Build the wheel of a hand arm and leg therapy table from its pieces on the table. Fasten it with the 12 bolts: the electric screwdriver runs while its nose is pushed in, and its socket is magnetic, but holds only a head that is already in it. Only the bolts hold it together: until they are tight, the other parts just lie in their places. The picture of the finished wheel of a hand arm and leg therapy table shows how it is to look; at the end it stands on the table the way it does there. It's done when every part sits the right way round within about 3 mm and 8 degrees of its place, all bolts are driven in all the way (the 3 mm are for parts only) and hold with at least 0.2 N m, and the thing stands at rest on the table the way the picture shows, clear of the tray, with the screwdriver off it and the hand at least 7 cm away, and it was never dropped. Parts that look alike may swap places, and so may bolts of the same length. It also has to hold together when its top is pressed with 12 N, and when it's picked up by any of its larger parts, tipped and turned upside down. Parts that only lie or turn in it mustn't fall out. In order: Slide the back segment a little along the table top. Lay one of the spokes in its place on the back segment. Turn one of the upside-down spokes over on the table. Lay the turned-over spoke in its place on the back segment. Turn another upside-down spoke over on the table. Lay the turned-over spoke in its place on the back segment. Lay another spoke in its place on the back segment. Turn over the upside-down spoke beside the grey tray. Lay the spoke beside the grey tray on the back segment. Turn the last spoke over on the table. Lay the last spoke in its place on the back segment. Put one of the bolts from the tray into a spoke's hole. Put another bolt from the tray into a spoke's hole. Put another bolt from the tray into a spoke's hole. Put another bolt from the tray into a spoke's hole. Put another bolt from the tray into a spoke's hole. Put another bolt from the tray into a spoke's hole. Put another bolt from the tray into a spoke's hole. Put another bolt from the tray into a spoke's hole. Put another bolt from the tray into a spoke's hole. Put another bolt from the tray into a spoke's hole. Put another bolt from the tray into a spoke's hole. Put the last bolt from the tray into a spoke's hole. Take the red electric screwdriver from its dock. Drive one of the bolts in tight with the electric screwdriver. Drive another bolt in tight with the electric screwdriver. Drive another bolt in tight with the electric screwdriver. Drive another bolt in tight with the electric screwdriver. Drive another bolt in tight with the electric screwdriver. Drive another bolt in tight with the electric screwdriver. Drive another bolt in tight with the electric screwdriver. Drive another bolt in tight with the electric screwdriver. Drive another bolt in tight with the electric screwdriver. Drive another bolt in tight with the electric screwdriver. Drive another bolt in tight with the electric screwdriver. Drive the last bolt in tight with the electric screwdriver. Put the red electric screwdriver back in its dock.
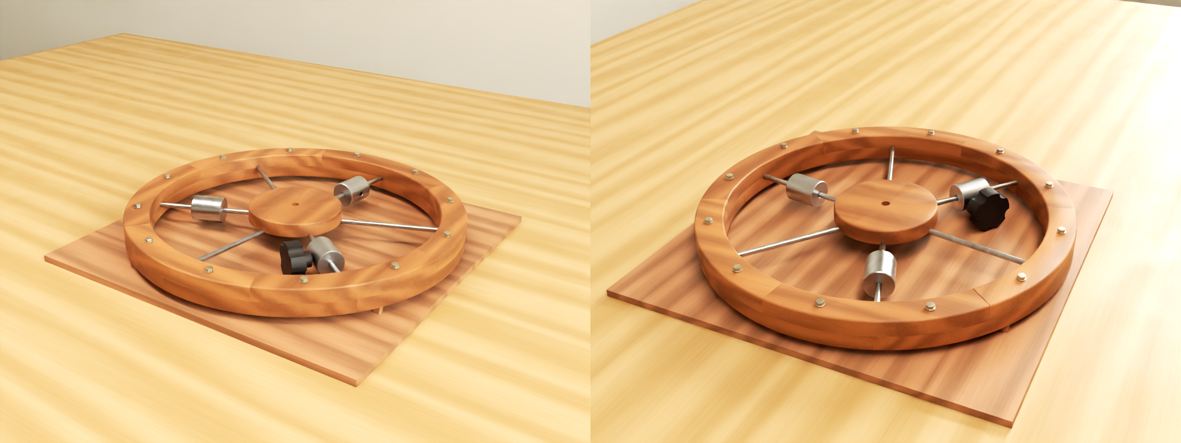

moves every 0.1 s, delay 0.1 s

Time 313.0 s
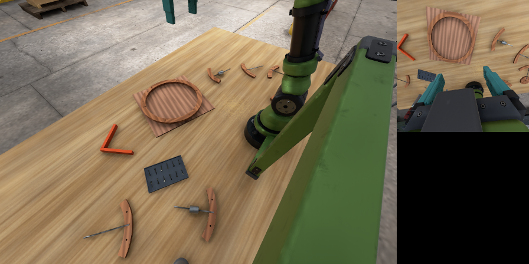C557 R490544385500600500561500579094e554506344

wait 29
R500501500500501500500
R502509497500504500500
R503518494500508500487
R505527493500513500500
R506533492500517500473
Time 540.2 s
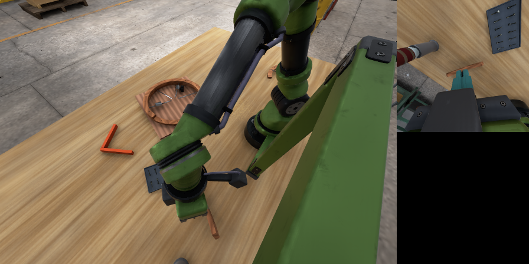C557 R499596257499599485466514593004e542509323

R499495503494485507500
R500495503495485507500
R500496503495484507500
R500497504494484507500
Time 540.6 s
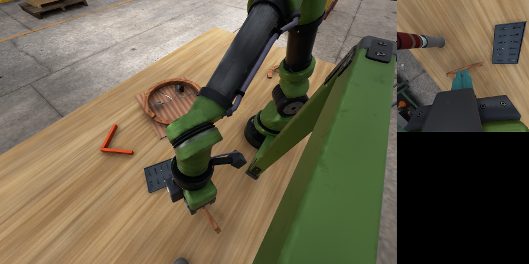C557 R499594258493597476444516581004e547507328

R500498505494485507500
R501499505495485508500
R501499504495484508500
R501499504494484507500
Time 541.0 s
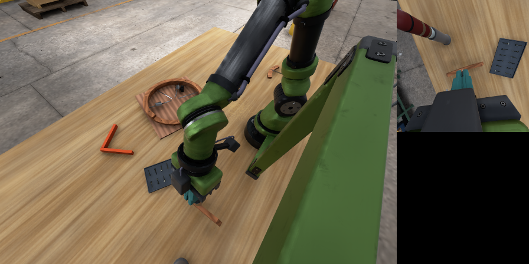C557 R499594260489593465425515564004e552505332

R501499505494485507500e503500515
R501500505495485507500
R501502504495484507500
R501503503494484507500
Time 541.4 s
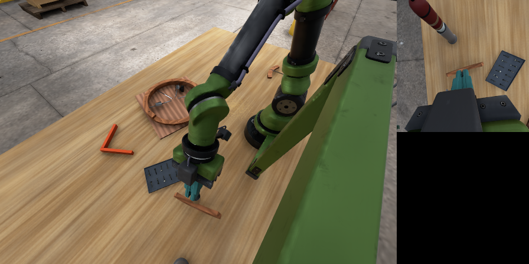C557 R500594262489588455411511543004e551506339

R501503503494484507500
R501503502494484507500
R502505501494485508500
R502510504495488506500
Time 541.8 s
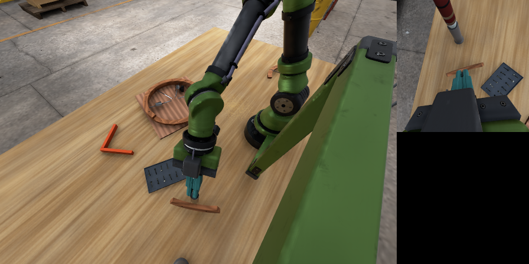C557 R500596263491583444402503520004e545510349

R502517509498492503500
R502521518502497501500
R504522527505499500500
R504522531508500499500
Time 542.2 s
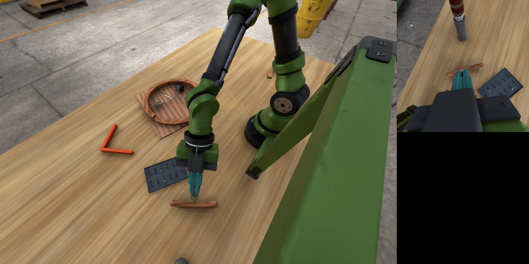C557 R501604270493583445401500513004e543513355

R504525532511500498500
R504528530513500498500
R503530529513500498500
R503531524512501499500
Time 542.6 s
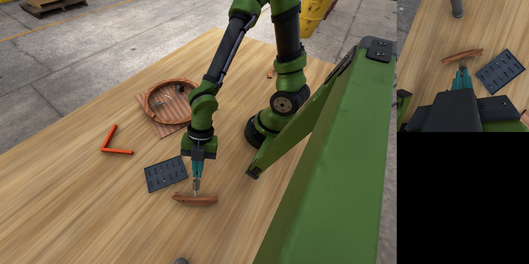C557 R502614282495590457401500513004e543512351

R503531519512501499500
R502525513510500499500
R501517508507500499500
R500510504504500500500
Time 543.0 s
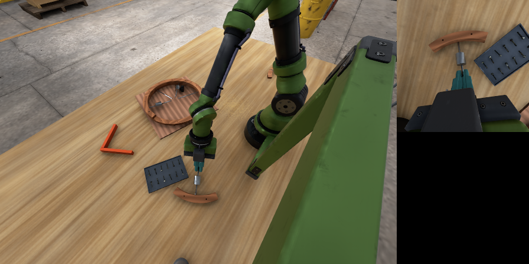C557 R504626289496596471401500513004e538512344

R500506502502500500500
R500503501
R500501500501500500500
hold
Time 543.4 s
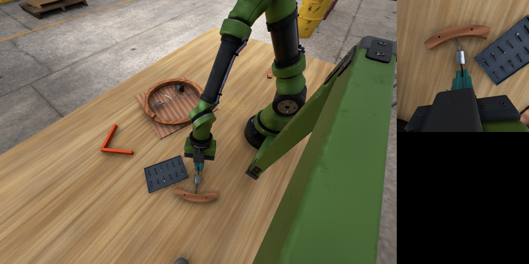C557 R504628290497597474401500513004e537513343

hold
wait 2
R500501500500500500514
hold
hold
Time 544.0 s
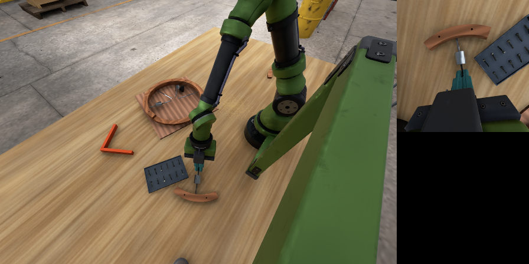C557 R504628290496597474401500513011e537513343

hold
hold
hold
hold
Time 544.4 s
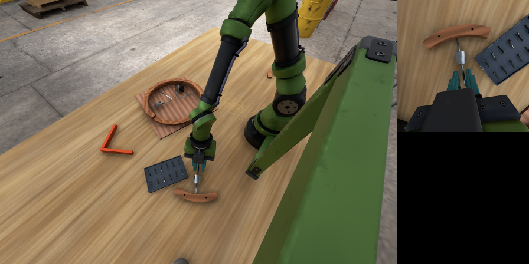C557 R504628290497597474401500513018e537513342

hold
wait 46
R500495500500501500500
R500488499500502500503
R500483498502507499500
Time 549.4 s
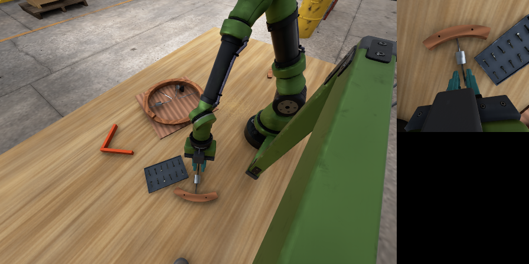C557 R504627290496597474401500514018e539511343

R499483497503513499509
R499484495504516499500
R499486494504517498514
R498487493504518498500
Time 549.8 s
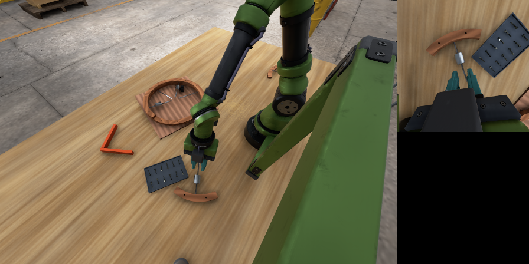C557 R503619288493598481407500536032e547507336

R498489492504518499506
R498491492504517499500
R498493491504517498505
R498494491504517498500
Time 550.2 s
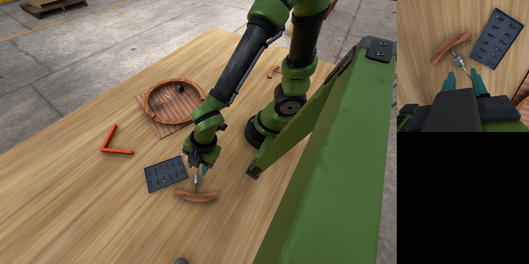C557 R502615285491599488417499556043e549506330

R498495490504517499500
R498497489504517499500
R498499489504518498500
R498500489504518498500
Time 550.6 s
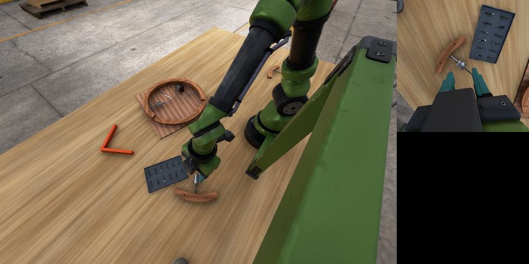C557 R502613280491600497435497576043e547507326

R499501489504517499500
R499501488504517499500
R499500488504517498500
R499500488504517498500
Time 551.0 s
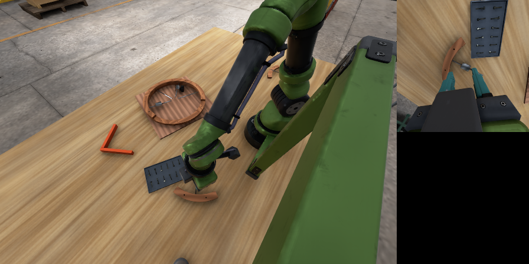C557 R501613275494600505457493590043e542510320

R499502488504518499500
R499504488504518499500
R499506489504517499500e483511491
R498507488504517499500
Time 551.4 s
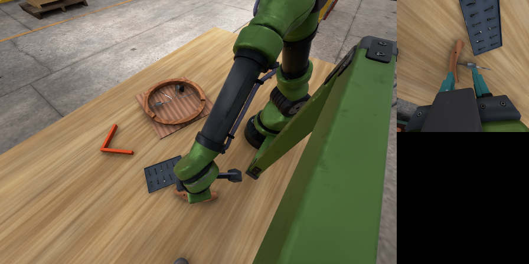C557 R501615269499599514485487598043e536514315

R498507487504517499500e480515492
R499507488503515499500
R499507491502513499500e484513496
R500504494502508499500
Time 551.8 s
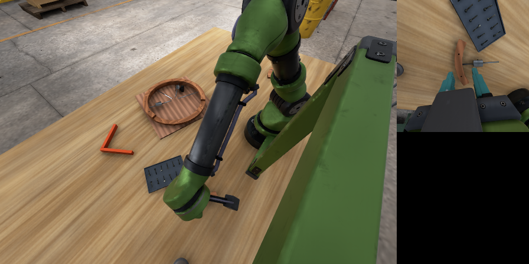C557 R500618264505598518508481598043e529520312

hold
R500501499
hold
R500500500
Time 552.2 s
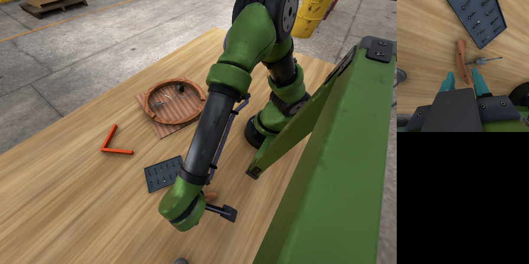C557 R500618264506598519510481598043e528521311

hold
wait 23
R500503500
R500509500500501500500
R500516501500501500503
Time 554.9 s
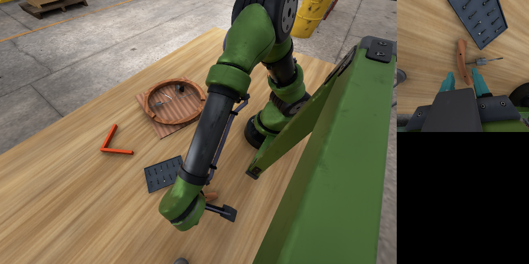C557 R500621264506598519511481597043e527521311

R500521502
R500521503500500500496
R501517503
R501512502500500500491e493506501
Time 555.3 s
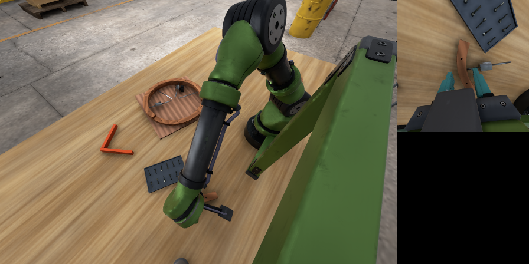C557 R500628265506598519511480597046e524525309

R501508501
R500505500
R500504500
R500503501
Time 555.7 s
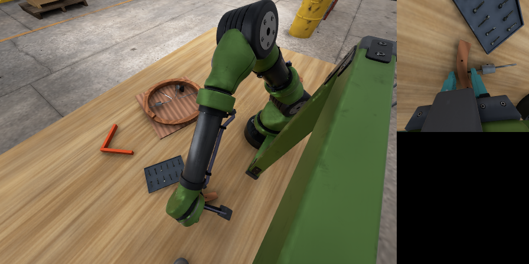C557 R500631265506598519511480597037e522526309

R500502501
hold
hold
R500500500500500500463
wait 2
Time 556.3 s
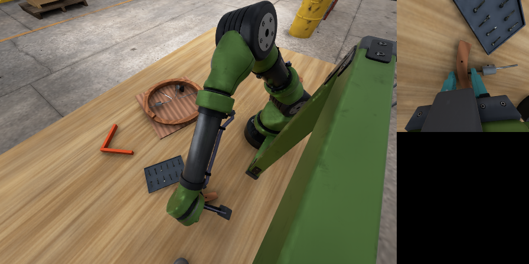C557 R500632265506598519511480597030e522527309

hold
hold
hold
R501497500
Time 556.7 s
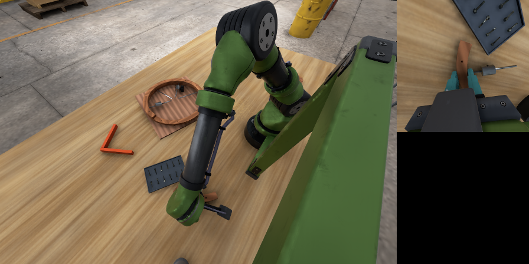C557 R500632265506598519511480597024e522526309

R501489500
R500479500
R500470500
R500469500
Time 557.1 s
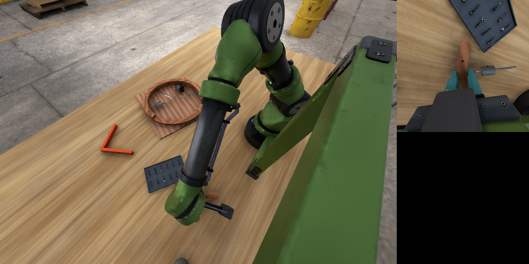C557 R500624265506598519511481597024e526522311

R500476499
R500485499
hold
R500498500
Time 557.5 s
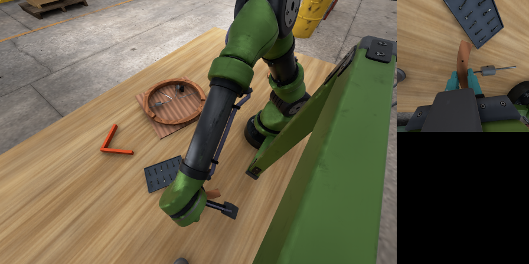C557 R501616265506598519511481597024e529519313

hold
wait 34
R500499503500499499500
R500497510499497498500
R500494519498495497500
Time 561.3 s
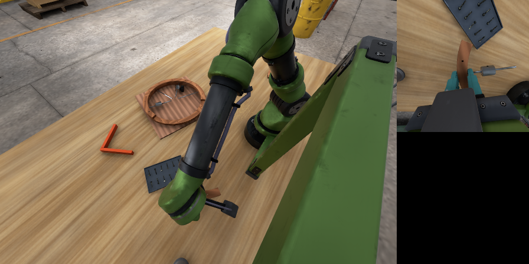C557 R501616268507598518508482598024e529519314

R500492529497491496500
R499490537496488495500
R499488542495486495500
R499489544494485496500
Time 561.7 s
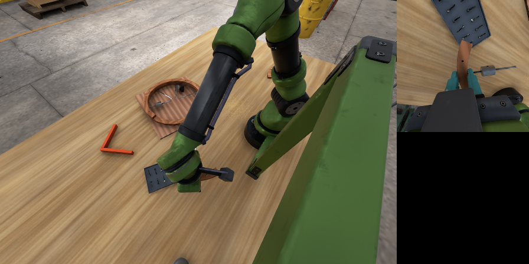C557 R500611284511599512488489599024e535513326

R499491544494484497500
R498494544495483498500
R497497544495483499500
R497499543495484500500
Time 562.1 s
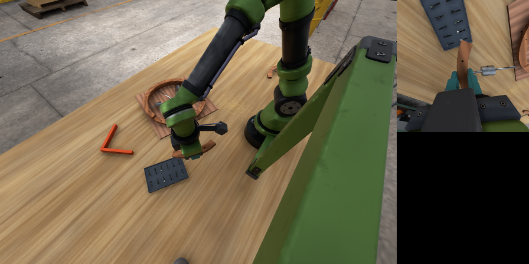C557 R499609301511599507467497594024e545508335

R498499543496484501500
R498500544496483502500e518495513
R499501544496483502500
R501503545497483503500
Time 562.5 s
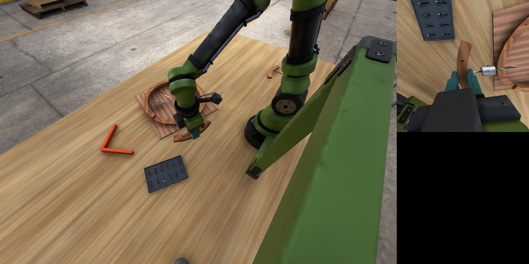C557 R499609320508600502445503583024e553506341

R504505547497483504500
R506506547497483505500
R507506547498484505500
R508506546499485505500
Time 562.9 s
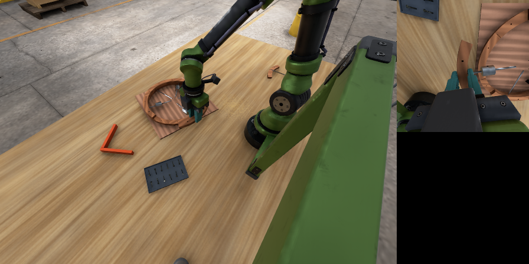C557 R501612341501600498426502567024e560504343

R509508542500486504500
R508509535500489504500
R506510524500493502500
R503509513501496501500
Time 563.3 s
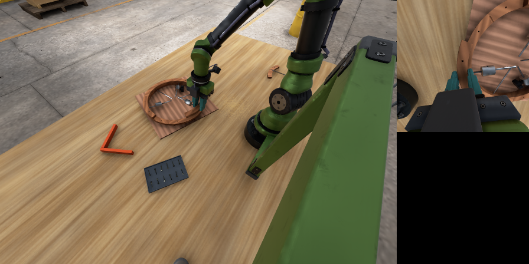C557 R504616356496600496416498554024e562505348

R501505505
hold
R500500500
hold
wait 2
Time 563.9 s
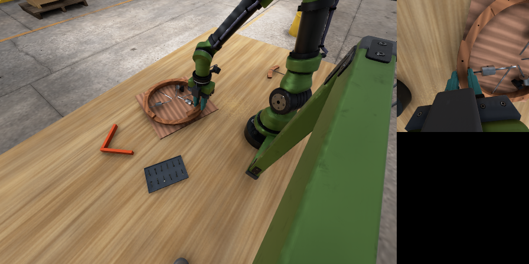C557 R504618357495600497415497553024e561505349

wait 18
R499503501
R496511503
R494517504
R495516502
R498508501
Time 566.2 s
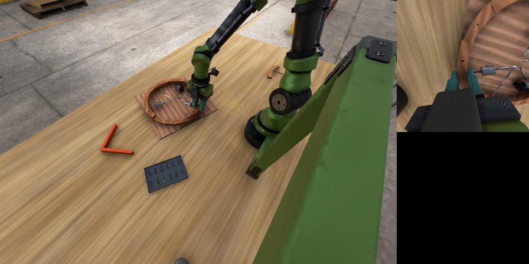C557 R502624358496600497415498553024e557508355

hold
hold
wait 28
R500501500
R500504501
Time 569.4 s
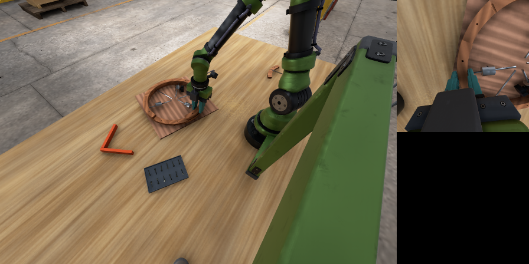C557 R502624358495600497415497553024e556508355

R500507501
R499505500
hold
hold
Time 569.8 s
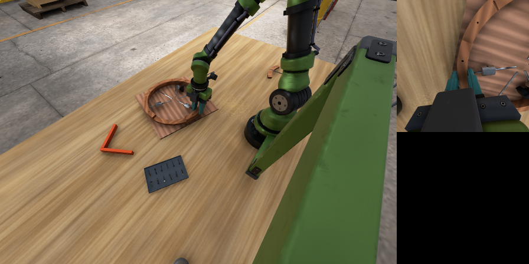C557 R502626359495600497415498553024e555509357

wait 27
R500501500500500500515
R500501500500500500514
hold
hold
hold
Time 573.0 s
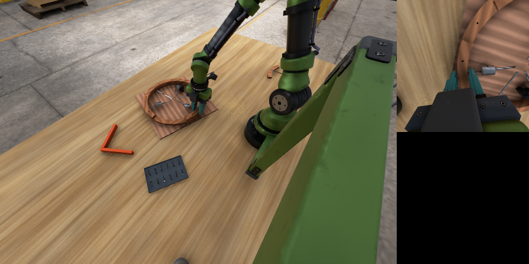C557 R502626359495600497415497553038e555509357

hold
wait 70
R501497501
R503490504
R507484509500502500508
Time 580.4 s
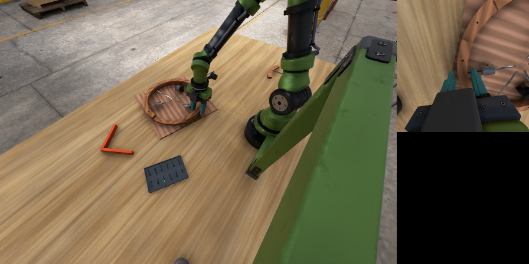C557 R503624360495600497415497553038e556508356

R514481520500506500500
R521482531500510499519
R525485538500513499500
R527489541500514499517
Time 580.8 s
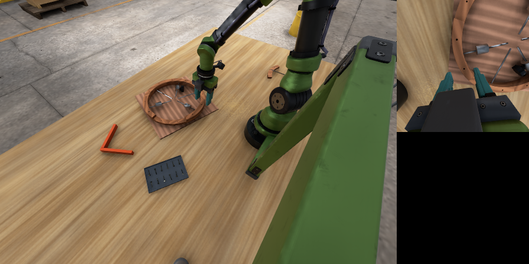C557 R511617371496600498423498564057e565505351

R530491540500514499500
R533493538500514499512
R537496536500515499500
R540498533500516499511
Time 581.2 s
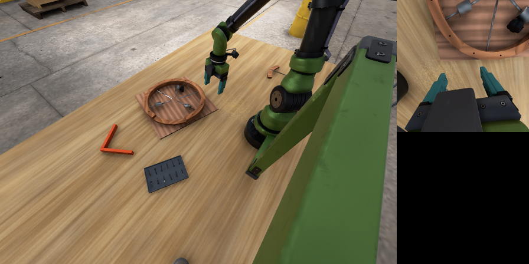C557 R527614390496600498442499581087e570504350

R543498530500516499500
R544498527500517499503
R546498523500517499500e503499496
R547499521500517499500
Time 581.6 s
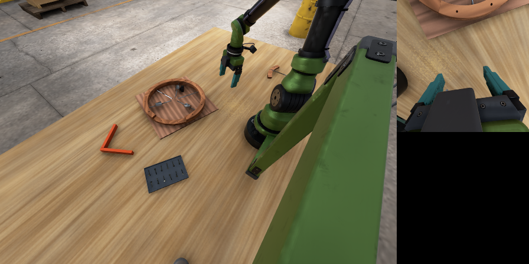C557 R545613400497600499461500592094e573504349

R547499519500517499500
R549499518500517499500e504501503
R549500515500517499500
R549501513500517499500e502502506
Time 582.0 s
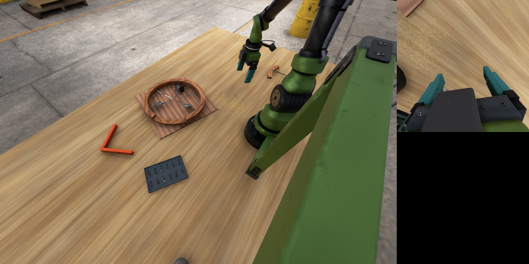C557 R565613408497600499486500599094e575504350

R550501511500517499500
R550500510500517499500
R551501509500517499500e504504512
R550502509500516499500
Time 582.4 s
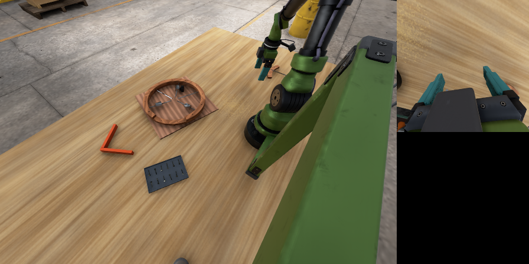C557 R588613412497600500512501599094e577505354

R549503512500516499500e503508520
R549504515500516499500
R547506517500515499500e502514530
R548507519500515499500e502518534
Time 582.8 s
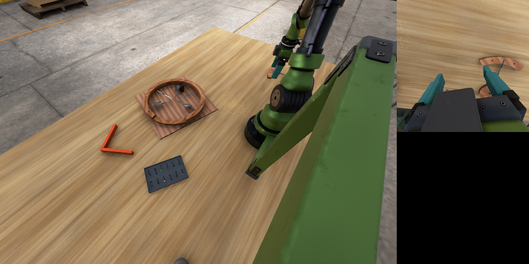C557 R609615419498600500535501594094e579510365

R547506520500514499500e503521536
R546506520500514499500e504524535
R542505520500512499500e504526534
R536504518500510499500e505526529
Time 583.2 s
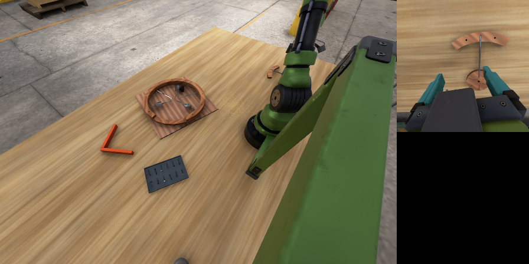C557 R630618428499600499555501584094e581521381

R526503513500507499500e504520521
R517502509501504499500
hold
R502500501
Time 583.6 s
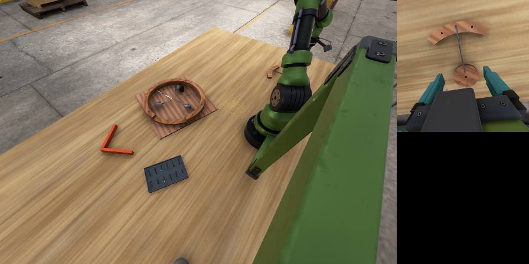C557 R637618432500600500559500580094e583527387

hold
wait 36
R502501499
R507505495e499506505
R512511491e499511510
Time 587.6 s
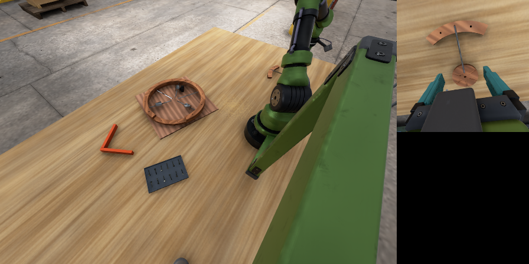C557 R637619431500600500559500580094e583527388

R516517487e502514511
R517520486
R512522490e504515511
R506520496
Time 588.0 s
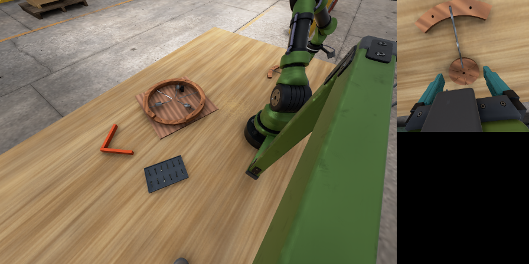C557 R644627426500600500559500580094e584533392

R501515499
R500510500e500507505
R500506500
R500503501
